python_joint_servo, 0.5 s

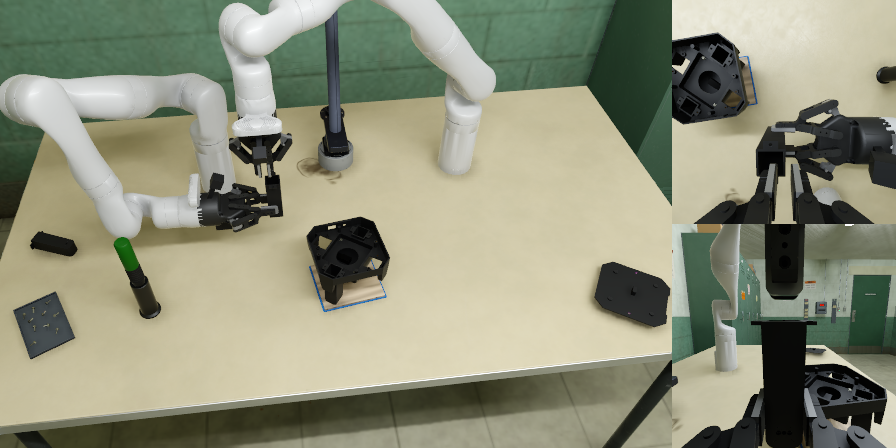R joints -43 62 -15 126 125 -75 -2, 340 -193 180, 0 100 0, 100 0 0, 29. L joints 64 41 6 49 -4 90 -59, 340 -189 294, 0 0 -100, 0 -100 0, 13. Camera 1292 -143 1121, -68 7 -73, 12 99 -1
right.servo_j([-0.755, 1.087, -0.262, 2.202, 2.188, -1.303, -0.027])
right.gripper.move(0.029)
left.servo_j([1.117, 0.716, 0.108, 0.856, -0.070, 1.577, -1.037])
left.gripper.move(0.013)

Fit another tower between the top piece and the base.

right.gripper.move(0.020)
left.servo_j([1.122, 0.724, 0.108, 0.913, -0.065, 1.517, -1.038])
